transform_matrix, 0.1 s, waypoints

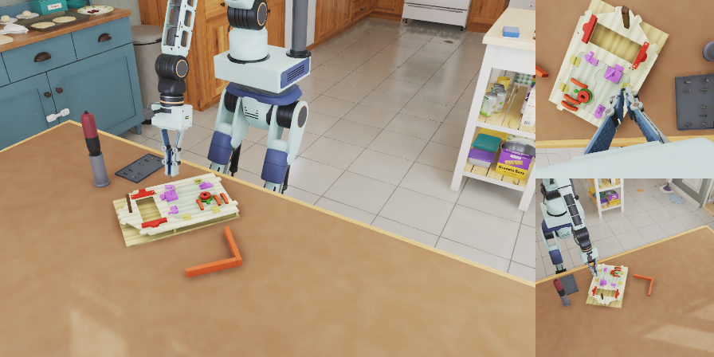R 543 86 84, 24 7 -97, 17 -99 -3, 6. Base. Camera 1338 923 773, -71 -46 -54, -54 84 0
matrix: 0.957 0.169 0.238 0.543 0.157 -0.985 0.071 0.086 0.246 -0.031 -0.969 0.084; gripper: 0.006
base: 0.000 0.000 0.000

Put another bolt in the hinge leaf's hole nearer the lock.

matrix: 0.953 0.193 0.236 0.542 0.187 -0.981 0.048 0.090 0.240 -0.001 -0.971 0.077
